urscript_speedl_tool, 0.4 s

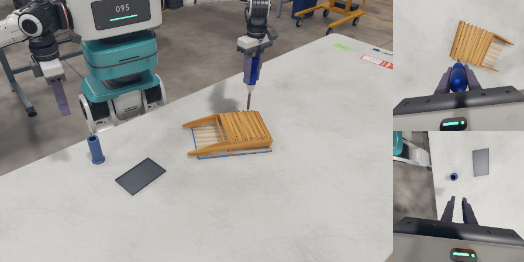R -392 538 764, 0 100 0, 51 0 -86, 22. L 201 594 1036, 0 100 -1, -81 0 -58, 37. Base. Camera 809, 0 63 77, 100 0 0

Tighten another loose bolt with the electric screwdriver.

speedl(in_tool([0.000, 0.000, 0.000, 0.00, 0.00, 0.00]), a=5) # right
rq_move(211) # right
speedl(in_tool([-0.015, 0.027, 0.001, 0.00, 0.00, 0.10]), a=5) # left
rq_move(201) # left
set_base([0.000, 0.000, 0.000])
